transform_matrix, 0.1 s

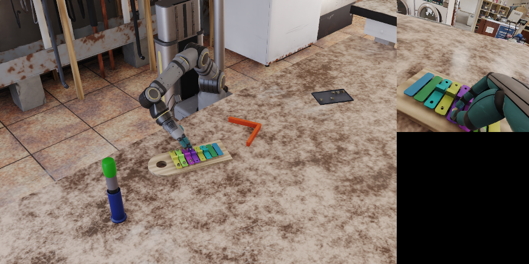R 377 -396 39, 21 45 -87, 92 -40 2, 0, tips 13 31 104, 13 49 105, 6 37 60. Base. Camera 1349 -1155 967, -63 52 -58, 65 76 -3
matrix: 0.341 0.915 0.215 0.377 0.798 -0.403 0.449 -0.396 0.497 0.018 -0.868 0.039; gripper: 0.000; thumb: 0.013 0.031 0.104; index: 0.013 0.049 0.105; middle: 0.006 0.037 0.060
base: 0.000 0.000 0.000

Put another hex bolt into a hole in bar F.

matrix: 0.355 0.916 0.189 0.378 0.808 -0.402 0.430 -0.396 0.470 -0.001 -0.883 0.037; thumb: 0.013 0.032 0.104; index: 0.014 0.047 0.105; middle: 0.005 0.037 0.060
